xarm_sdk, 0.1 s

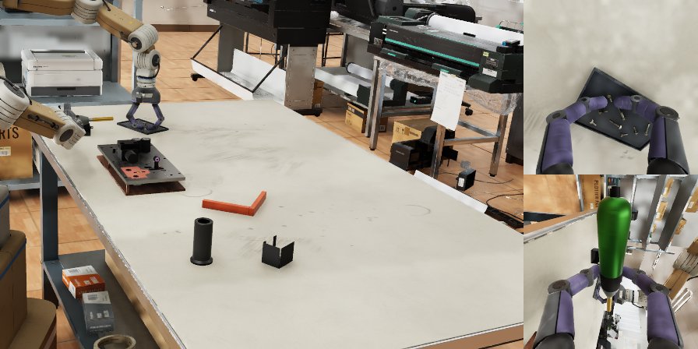R 303 119 851, -23 96 -15, -8 14 99, 27, tips 0 -21 145, 0 22 146. L 486 395 761, 1 0 -100, -100 10 -1, 8, tips 0 13 130, 0 -12 130. Base. Camera 806 -1965 1457, 3 94 -33, 100 0 8
right.set_servo_cartesian([302.6, 119.3, 850.7, 98.9, 2.4, -166.0])
right.set_gripper_position(180)
right.move_thumb(0.0, -21.4, 145.2)
right.move_index(0.0, 21.9, 146.0)
left.set_servo_cartesian([486.5, 395.1, 761.3, -179.6, -0.2, -95.7])
left.set_gripper_position(56)
left.move_thumb(0.0, 12.6, 129.9)
left.move_index(0.0, -12.4, 130.5)
base.move(0.0, 0.0, 0.0)

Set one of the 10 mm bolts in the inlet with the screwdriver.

right.set_servo_cartesian([302.8, 119.4, 851.3, 98.9, 2.4, -166.0])
right.set_gripper_position(80)
right.move_thumb(0.0, 6.5, 131.3)
right.move_index(0.0, -17.2, 126.0)
left.set_servo_cartesian([486.4, 395.0, 759.5, -179.6, -0.2, -95.7])
left.set_gripper_position(0)
left.move_thumb(0.0, 6.8, 130.4)
left.move_index(0.0, -7.5, 130.5)
base.move(0.0, 0.1, 0.0)
